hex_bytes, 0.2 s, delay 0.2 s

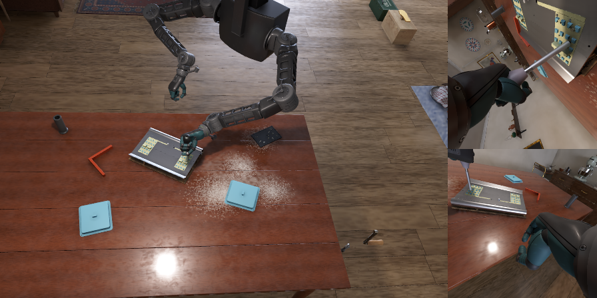R -137 1325 1310, 19 96 -20, -73 0 -68, 3, tips 17 34 106, 18 60 108, 7 43 74, -10 40 66. L -78 1252 883, -17 12 -98, 98 -9 -18, 0, tips 36 -63 103, 20 -35 71, 6 -34 71, -9 -30 65. Base. Camera 1419, 6 80 59, 100 -8 0

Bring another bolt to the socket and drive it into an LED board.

800800800800800800F928008008008008008008008008008008008008117F4803800800800FFF800800800800800800800800800800800800800800800
